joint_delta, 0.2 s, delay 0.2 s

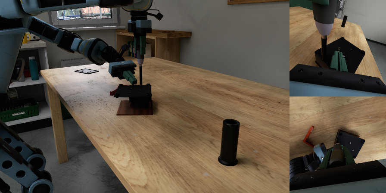R joints 120 41 -94 96 -85 90 55, 525 -210 222, 0 0 -100, 0 -100 0, 35. L joints 83 5 -86 75 -83 22 -41, 486 -216 102, 8 -91 -40, -100 -9 1, 2. Torso joints 429. Base. Camera 50 -1098 356, 46 83 -31, 87 -49 -2

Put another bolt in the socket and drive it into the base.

R495501498500497495499465 L479474511458514504455498
